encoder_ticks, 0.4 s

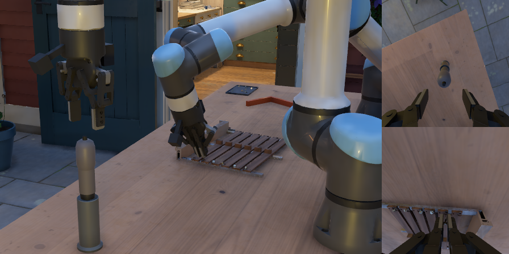R joints 49 55 50 81 100 147, 467 184 50, -15 -41 -90, 99 -14 -10, 6. L joints -42 1 103 104 90 25, 511 643 256, 0 0 -100, 92 -39 0, 63. Camera 13 1418 513, 35 -89 -29, -93 -37 1
2602,2676,2611,2965,3182,3726,6,1572,2057,3217,3227,3070,2333,63

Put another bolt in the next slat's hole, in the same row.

2602,2681,2616,2975,3182,3725,0,1572,2057,3217,3226,3070,2333,63
